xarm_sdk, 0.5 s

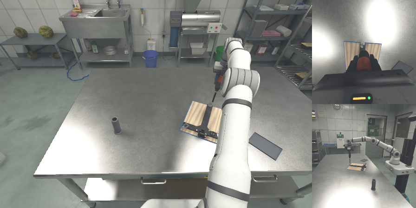R 755 -224 206, 0 1 -100, -27 -96 0, 36. Base. Head 0 43. Camera 7 151 731, 73 1 -69, 1 -100 0
arm.set_servo_cartesian([754.7, -224.3, 206.0, -179.8, 0.3, -15.5])
arm.set_gripper_position(275)
base.move(0.0, 0.0, 0.0)
head.move(0.5, 43.3)

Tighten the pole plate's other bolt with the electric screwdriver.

arm.set_servo_cartesian([751.0, -223.2, 187.5, -179.9, 0.3, -15.6])
arm.set_gripper_position(0)
base.move(-0.1, 0.0, 0.0)
